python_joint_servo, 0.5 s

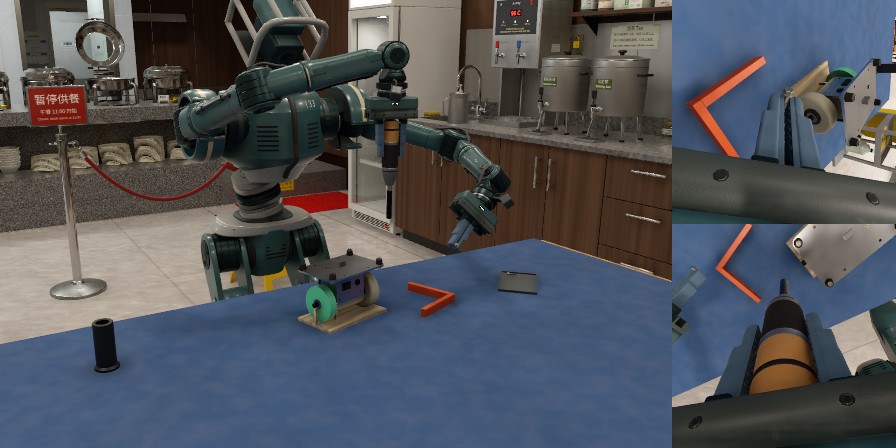R joints 109 -7 -82 66 -75 103 91, 431 104 373, 0 0 -100, -26 -97 0, 37. L joints 51 65 -63 91 -57 55 -10, 497 247 151, 21 -76 -62, -33 -65 69, 3. Torso joints 397. Base. Camera 1632 -723 590, -84 48 -26, 50 87 -1
right.servo_j([1.895, -0.115, -1.431, 1.155, -1.313, 1.790, 1.580])
right.gripper.move(0.037)
left.servo_j([0.897, 1.132, -1.093, 1.583, -1.000, 0.957, -0.169])
left.gripper.move(0.003)
torso.move(0.397)
base.move(0.000, 0.000, 0.000)

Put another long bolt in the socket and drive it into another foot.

right.servo_j([1.893, -0.113, -1.431, 1.159, -1.313, 1.789, 1.582])
right.gripper.move(0.031)
left.servo_j([0.689, 1.082, -0.955, 1.739, -0.843, 0.759, -0.804])
torso.move(0.399)
